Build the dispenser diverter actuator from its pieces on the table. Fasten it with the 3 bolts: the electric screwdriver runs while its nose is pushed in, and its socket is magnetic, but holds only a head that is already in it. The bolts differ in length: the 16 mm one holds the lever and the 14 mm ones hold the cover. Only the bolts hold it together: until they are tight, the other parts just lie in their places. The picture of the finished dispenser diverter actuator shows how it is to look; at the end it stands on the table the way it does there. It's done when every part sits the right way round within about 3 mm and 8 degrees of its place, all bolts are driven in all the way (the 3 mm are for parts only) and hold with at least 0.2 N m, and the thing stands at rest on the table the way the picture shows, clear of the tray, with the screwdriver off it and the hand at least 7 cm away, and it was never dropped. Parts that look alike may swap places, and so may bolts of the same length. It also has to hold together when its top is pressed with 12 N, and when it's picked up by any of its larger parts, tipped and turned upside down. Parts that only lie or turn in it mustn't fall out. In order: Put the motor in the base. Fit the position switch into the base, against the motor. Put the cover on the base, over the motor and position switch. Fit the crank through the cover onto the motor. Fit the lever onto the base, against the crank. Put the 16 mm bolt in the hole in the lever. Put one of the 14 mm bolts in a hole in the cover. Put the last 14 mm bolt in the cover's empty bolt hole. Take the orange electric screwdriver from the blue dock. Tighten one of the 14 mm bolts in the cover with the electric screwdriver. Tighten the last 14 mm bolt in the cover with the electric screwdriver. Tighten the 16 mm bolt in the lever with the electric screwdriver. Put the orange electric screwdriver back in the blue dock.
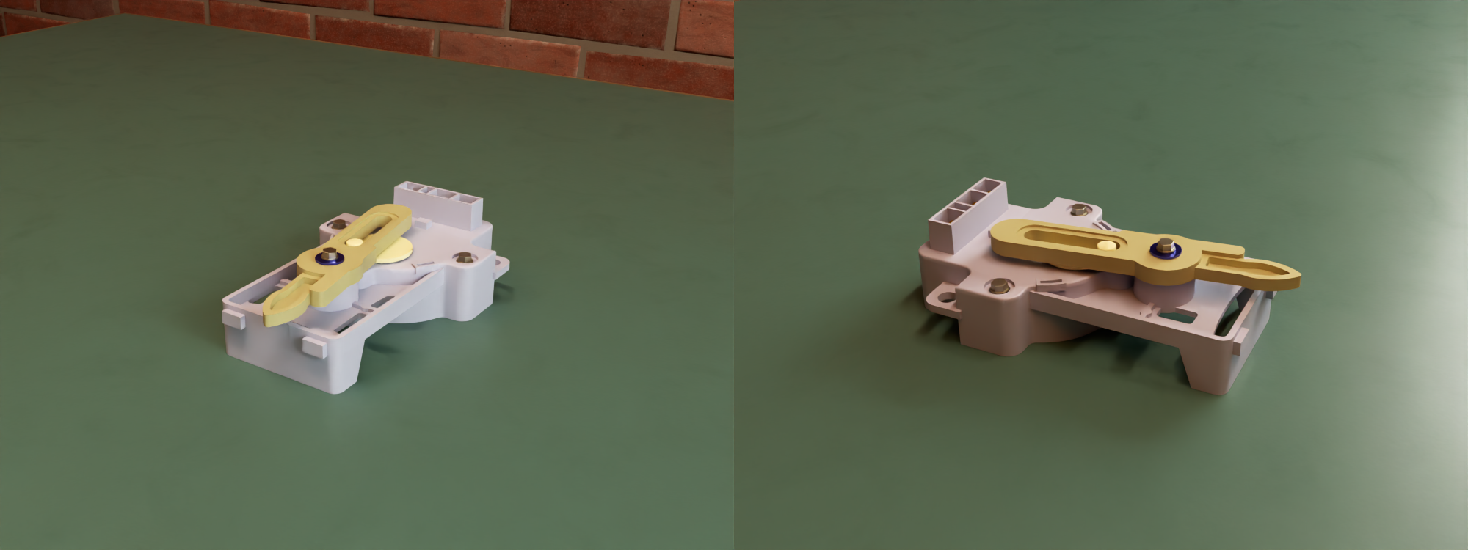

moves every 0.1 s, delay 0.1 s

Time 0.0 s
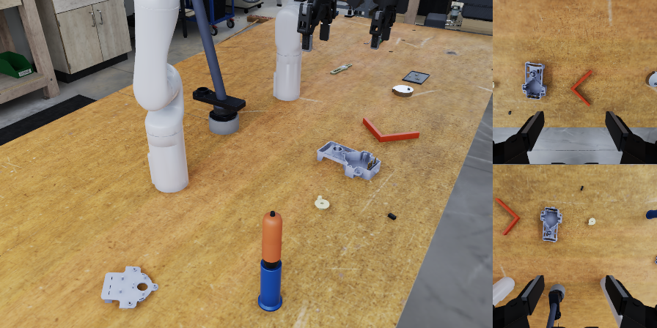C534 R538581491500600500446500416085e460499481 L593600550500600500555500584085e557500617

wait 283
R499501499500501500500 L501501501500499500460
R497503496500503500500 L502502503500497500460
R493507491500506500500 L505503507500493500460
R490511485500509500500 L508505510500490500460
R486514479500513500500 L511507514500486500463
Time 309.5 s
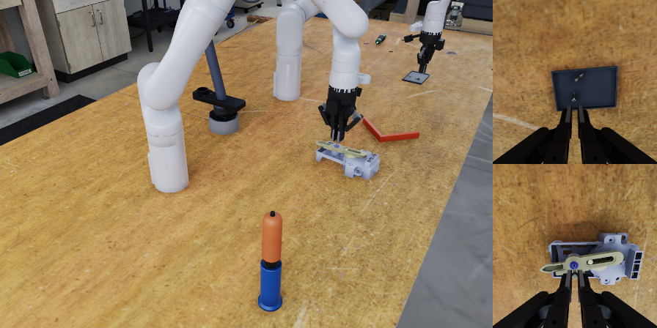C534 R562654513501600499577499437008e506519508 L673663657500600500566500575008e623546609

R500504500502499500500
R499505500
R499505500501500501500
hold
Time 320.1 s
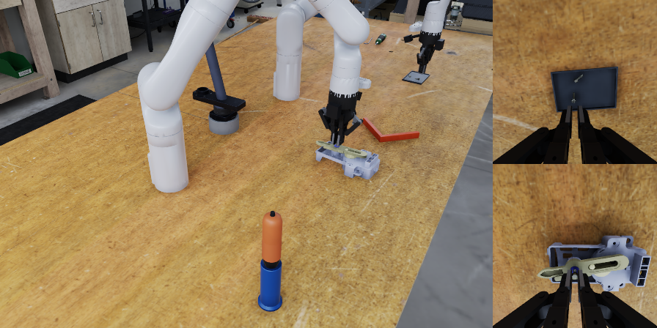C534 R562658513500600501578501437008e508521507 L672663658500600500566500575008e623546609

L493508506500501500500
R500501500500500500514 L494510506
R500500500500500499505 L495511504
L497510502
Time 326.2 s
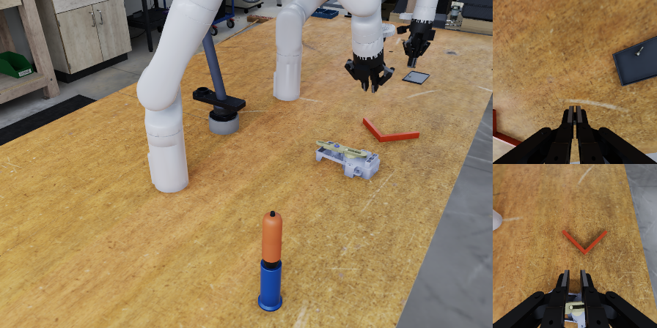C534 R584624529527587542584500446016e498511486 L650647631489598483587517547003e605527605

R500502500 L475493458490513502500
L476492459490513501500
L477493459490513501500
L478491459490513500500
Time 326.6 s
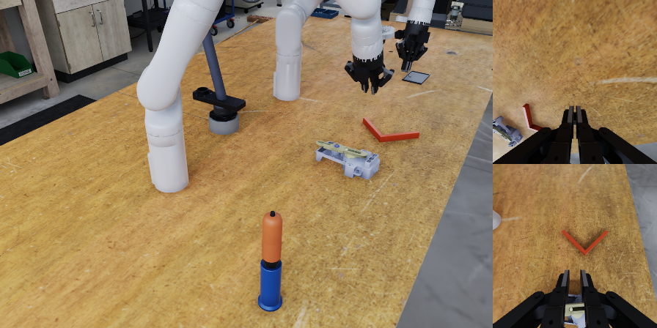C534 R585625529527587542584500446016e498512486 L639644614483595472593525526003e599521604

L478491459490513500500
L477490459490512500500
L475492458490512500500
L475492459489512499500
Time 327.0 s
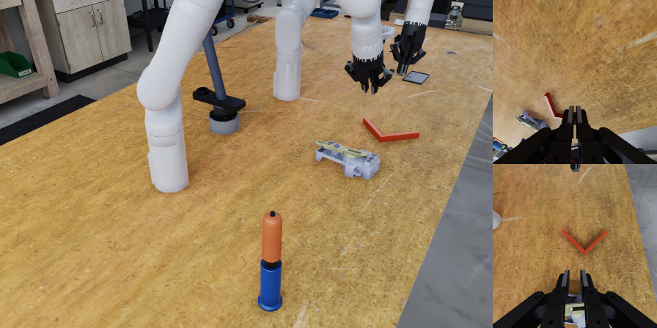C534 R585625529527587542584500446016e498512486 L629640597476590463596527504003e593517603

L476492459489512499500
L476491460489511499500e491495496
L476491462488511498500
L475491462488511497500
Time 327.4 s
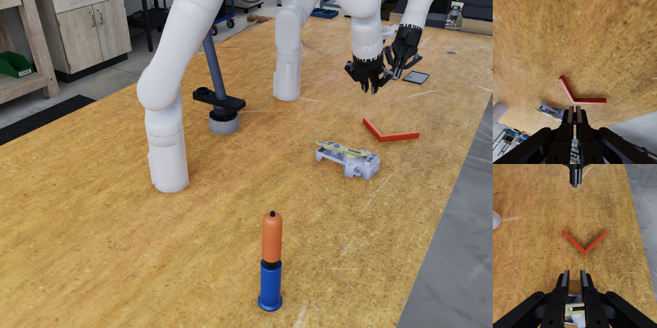C534 R585625529527587542584500446016e498512486 L618637579470584454595525483003e588514602

L472493459488511498500
L473492459488510497500
L475491460488510497500
L476489459488510497500
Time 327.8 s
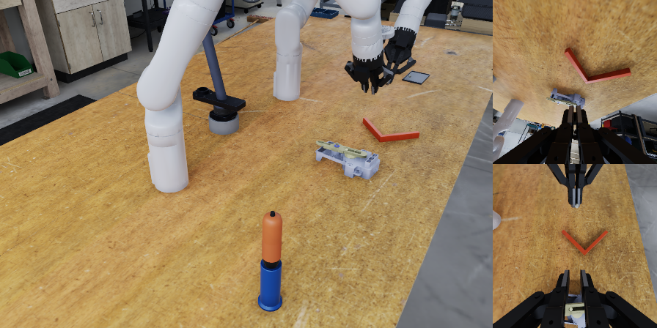C534 R585625529527587542584500446016e498512486 L607634563465576446592517464003e584512602

L475490459488509497500
L476494463489508496500
L478499467490506497500
L483503474493504498500
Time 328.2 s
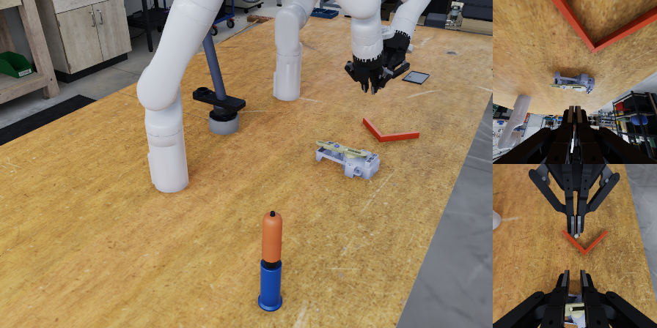C534 R585625529527587542584500446016e498512486 L596630546460568439586506450003e582512600

L488507480496502499500
L493507488498501499500
L497506494
L499502497
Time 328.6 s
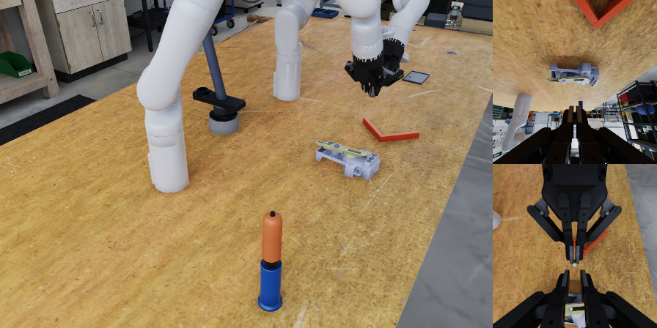C534 R585625529527587542584500446016e498512486 L590632537458565436584500446003e583513597

L499501499
hold
hold
hold
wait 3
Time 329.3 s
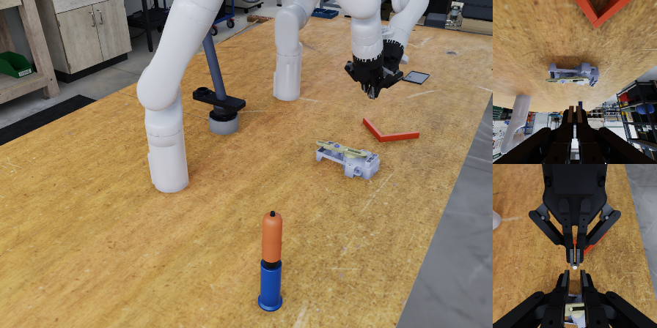C534 R585625529527587542584500446016e498512486 L589633537459565436584500446003e583513597

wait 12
R501501501
R501503502
R502507503
R502509504
R503509505500499499500
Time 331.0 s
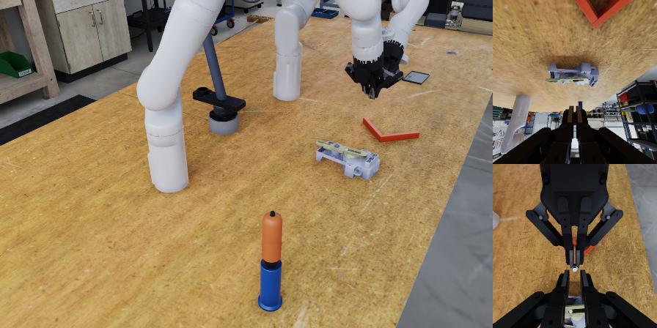C534 R585627530527587542584500446016e499512486 L589633537459565436584500446003e583513597

R503507504
R502506502500500500500
R501504502
hold
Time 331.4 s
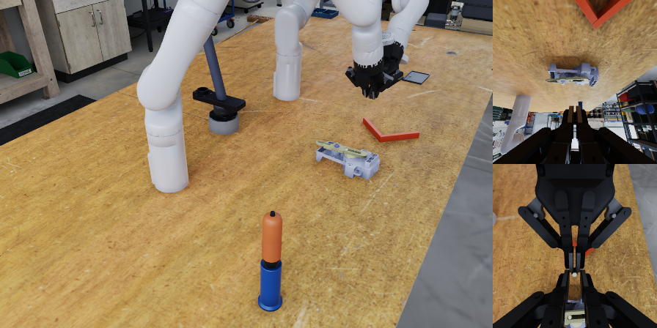C534 R586630531527587542584499446016e502514487 L590633537459565436584500446003e583513597

hold
R500501501500500500484
hold
hold
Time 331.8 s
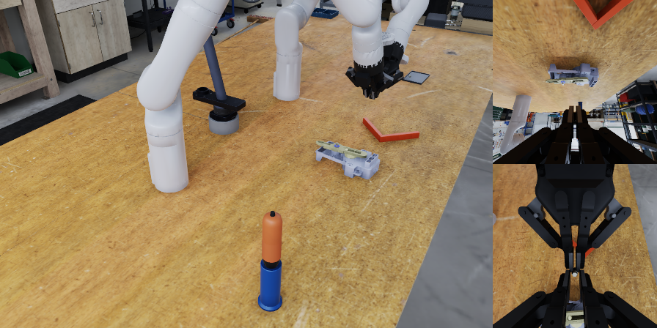C534 R586630531527587542584499446008e502514487 L590633537459565436584500446003e583513597

hold
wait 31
L499499499500500500514
L499499499500500500508
hold
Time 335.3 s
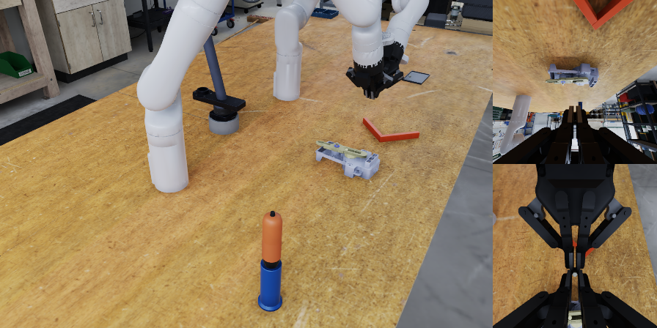C534 R586630531527587542584499446008e502514487 L590633537459565436584500446005e583513597

hold
L498499499499501501500
L499500501
L501501503
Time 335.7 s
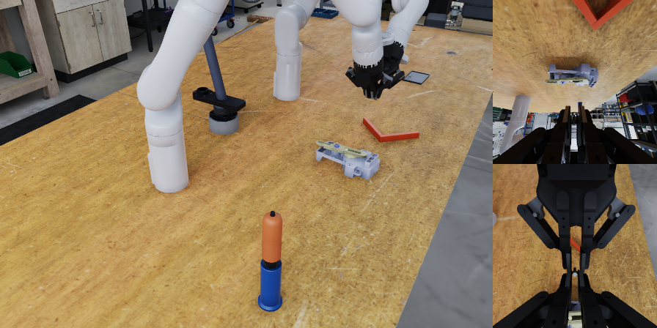C534 R586630532527587542584500446008e502514487 L590633537459565436584500446014e583513597

L503502506
L506503509
R499501497499500501500 L510501514
R497503492498501502500 L512496517
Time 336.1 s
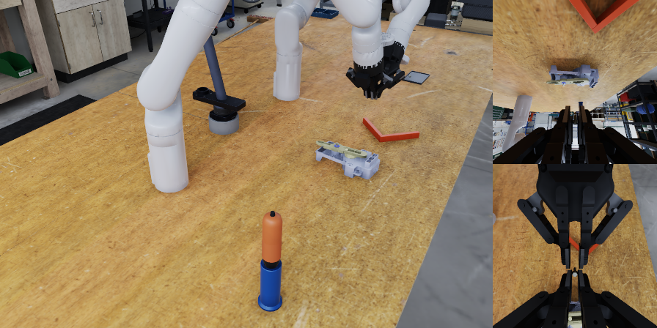C534 R586630532527587542584500446008e502514487 L591633539458564436584500445014e585514598

R493508484495501504500 L514491521501499500500
R488512475492502506500 L513487525502499500495
R484515468490502507500 L516490530504499499500
R482517462488503509500 L520495534505498499500
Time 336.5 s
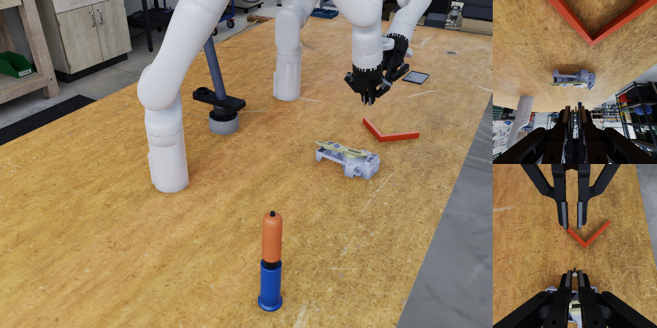C534 R583633525523591536583501445008e502514489 L596630548459565436584501447013e585513602

R482521460486503510500 L522502538507497499500
R482523460486503510500 L523507540509497499500
R481524461486503510500 L524509540510497499500e506503501
R482523462487504509500 L525509541510497499500
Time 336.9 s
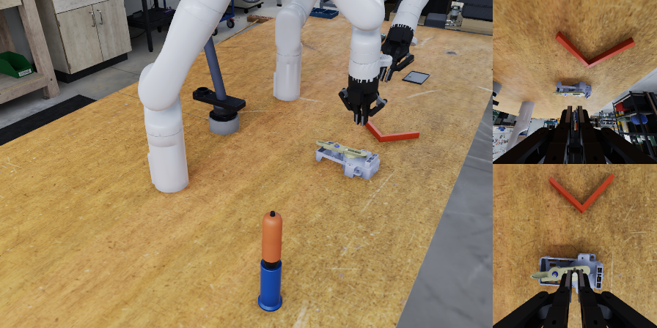C534 R575641509512598518581501441008e504515493 L605630563463572441587504450008e585512606

R485524469488503508500 L524508542510496499500
R489525476491502506500 L523509543510496498500
R493525486494501504500 L521511542509496498500
R497522493 L521512541509496498500
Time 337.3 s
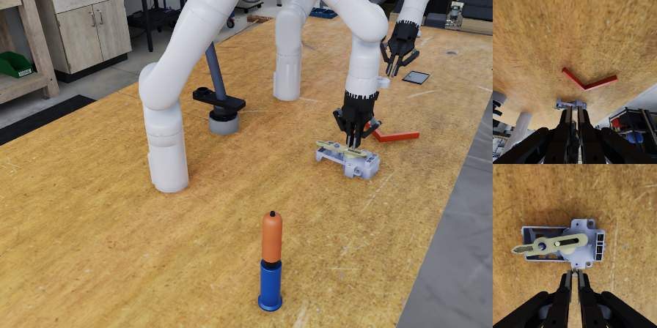C534 R569651496501600503578501437008e509520498 L616633580468580450589508456008e588513607

R498517498 L521511541510496498500
R499512500 L521510542510495498500
R500505500 L522510543509495497500
L524511544509495497500
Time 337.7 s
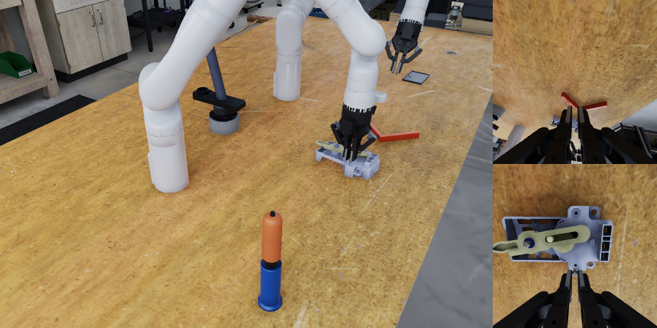C534 R568659494499600500578501437008e513523499 L625638598474587459592511463008e592515609

L525511542509496497500
L525510540509496497500
L524509539509495497500
L523508540509494497500
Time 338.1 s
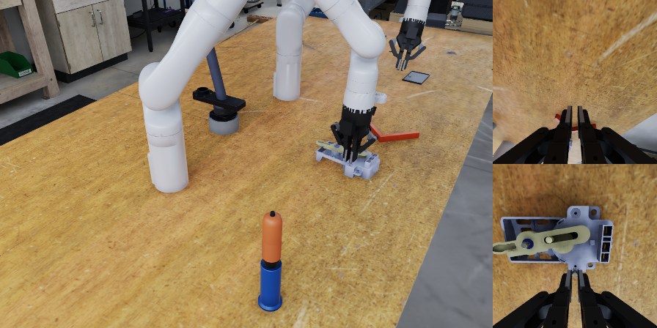C534 R568659494499600500578501437008e513523499 L636643616480593469595511471008e598519612

L523508541509495496500e513510501
L523510539509495496500
L524511540509495496500
L524511543508495496500
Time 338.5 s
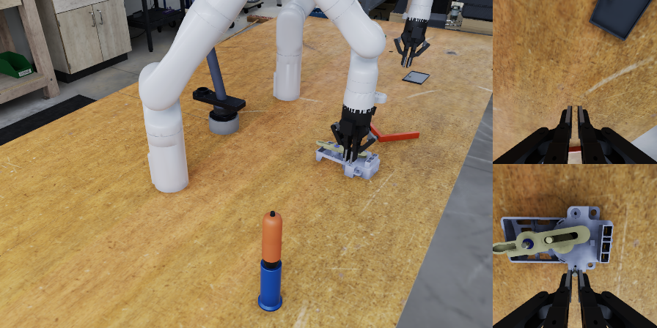C534 R568659494499600500578501437008e513523499 L646646632487597479598509480008e604523612

L523509543508495496500
R500501500 L522509541508495496500
L522509538508495495500
L521510537508495495500
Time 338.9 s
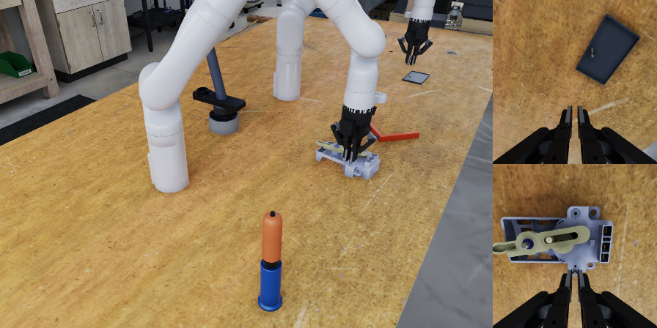C534 R568659494499600500578501437008e513523499 L656650650493599490599505488008e610529616

L518512530506496496500
L514516523504497497500
L508519514503498498500
L504520506
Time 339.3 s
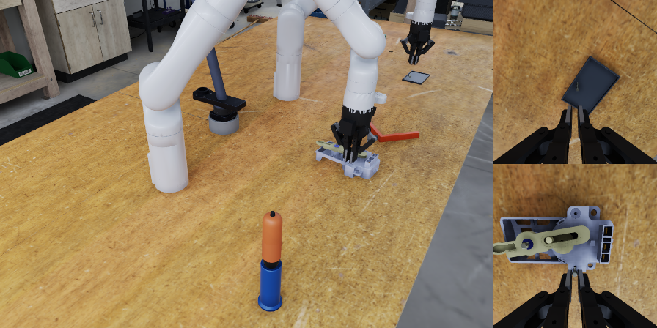C534 R568659494499600500578501437008e514523499 L664656663499600498600501494008e616534619

L501516500
L499511500
L500505499
hold
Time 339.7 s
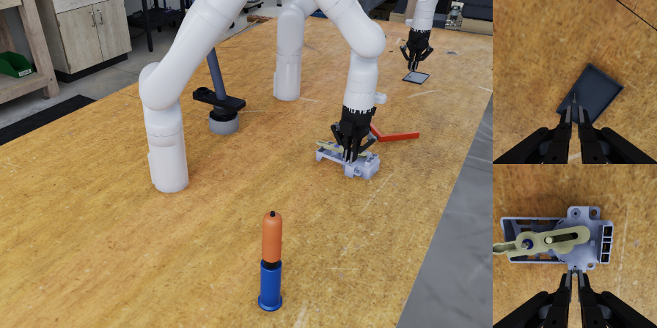C534 R568659494499600500578501437008e514523499 L665662664500600500600500495008e619538620

hold
hold
hold
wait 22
R501502499501501499500
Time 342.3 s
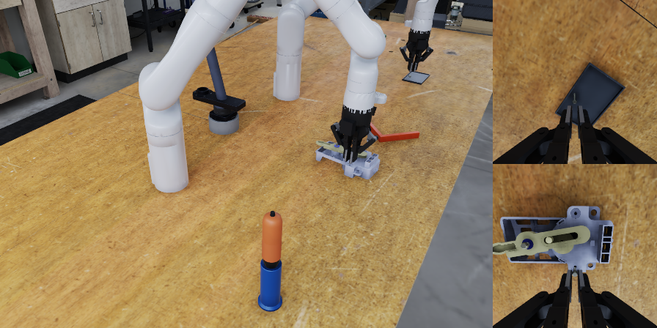C534 R568659494499600500578501437008e514523499 L665663664500600500600500495008e619538620

R500503499501501498500
hold
R500501501
R501501499
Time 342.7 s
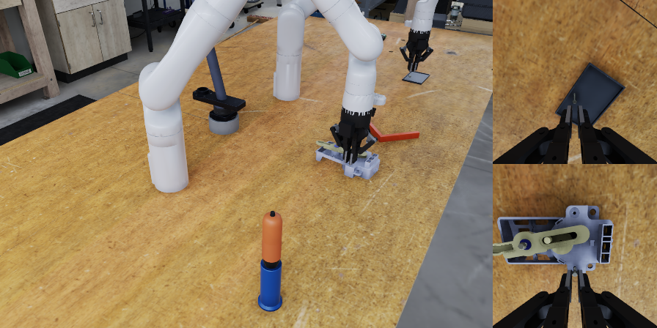C534 R568660494501600501577500436008e513523498 L665663664500600500600500495008e619538620

R502501500
R502499501
R500499502
hold
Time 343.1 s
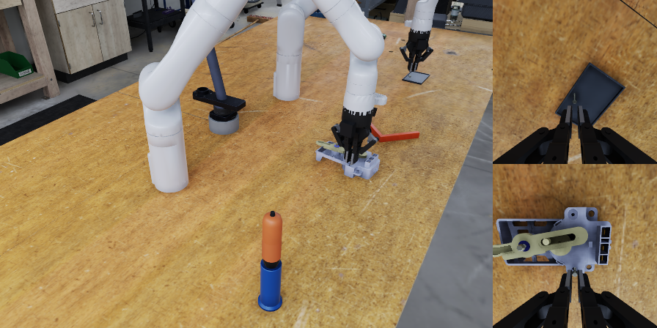C534 R568660494501600501577500436008e514523498 L665663664500600500600500495008e619538620

R499500500
R499500499
R500500499
R502500499
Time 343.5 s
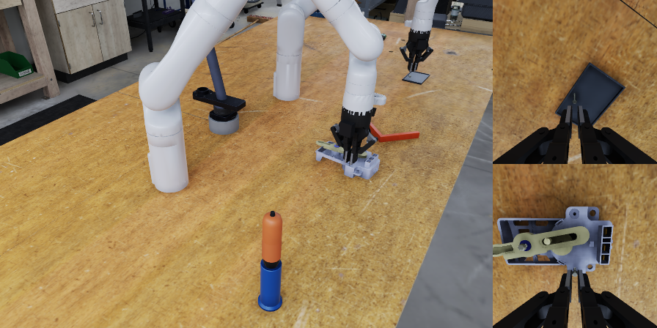C534 R568660494501600501577500436008e514523499 L665663664500600500600500495008e619538620

R502500501
R499501502
hold
R499501500
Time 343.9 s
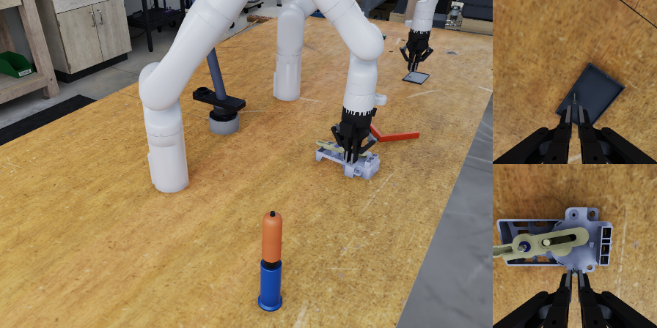C534 R568661494501600501577500436008e514523499 L665663664500600500600500495008e619538620

hold
R500501499
R501501499
R500502499
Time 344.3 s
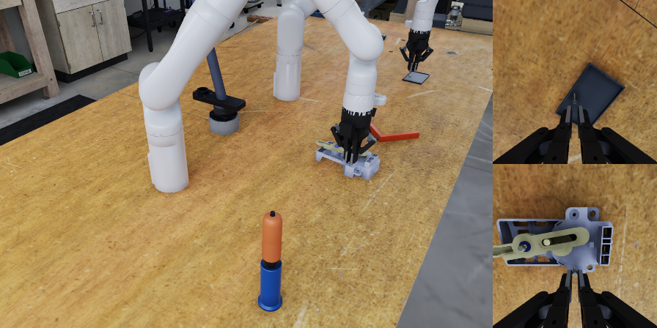C534 R568661494501600501577500436008e514523499 L665663664500600500600500495008e619538620

hold
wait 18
R499501499
R497499499
R497497499
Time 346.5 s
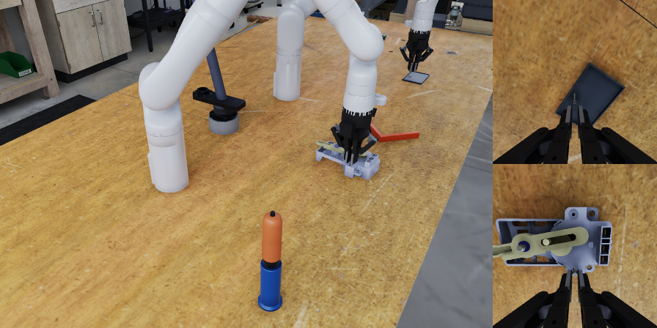C534 R568661494501600501577500436008e514523499 L665663664500600500600500495008e619538620

hold
R500499500
R500501501
hold
